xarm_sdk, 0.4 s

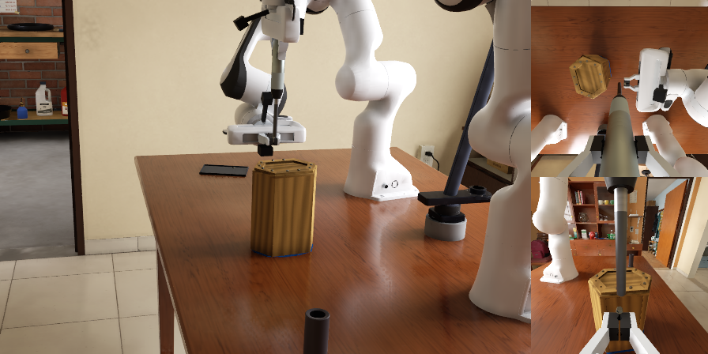R 424 -130 224, 0 100 -2, 100 0 0, 2. L 424 -103 441, 2 0 -100, 0 -100 0, 31. Camera 860 1435 626, -25 -92 -29, -97 25 3
right.set_servo_cartesian([423.9, -130.5, 223.8, 173.0, -88.9, 97.1])
right.set_gripper_position(19)
left.set_servo_cartesian([423.8, -103.1, 440.9, 179.8, -0.9, 0.1])
left.set_gripper_position(331)

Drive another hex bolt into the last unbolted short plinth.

right.set_servo_cartesian([423.8, -132.6, 223.1, 139.4, -89.6, 130.8])
right.set_gripper_position(47)
left.set_servo_cartesian([423.7, -103.2, 442.0, 179.9, -0.9, 0.1])
left.set_gripper_position(229)
